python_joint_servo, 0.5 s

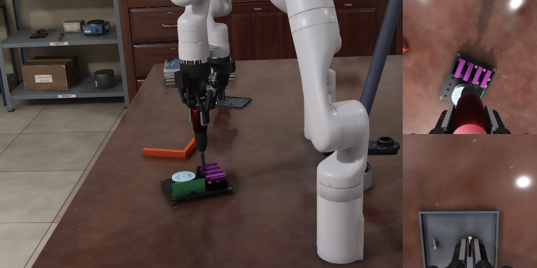R joints -38 45 16 100 -18 38 45, 383 -684 788, 0 0 -100, -33 -94 0, 7. L joints 67 26 32 96 -16 62 -75, 377 17 965, 0 0 -100, -71 70 0, 37. Camera 175 1571 1524, 12 -92 -36, -99 -10 -7
right.servo_j([-0.655, 0.777, 0.280, 1.740, -0.321, 0.669, 0.777])
right.gripper.move(0.007)
left.servo_j([1.162, 0.455, 0.562, 1.683, -0.272, 1.084, -1.303])
left.gripper.move(0.037)

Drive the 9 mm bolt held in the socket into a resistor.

right.servo_j([-0.656, 0.781, 0.279, 1.741, -0.322, 0.664, 0.778])
right.gripper.move(0.002)
left.servo_j([1.161, 0.469, 0.558, 1.699, -0.278, 1.059, -1.298])
left.gripper.move(0.000)
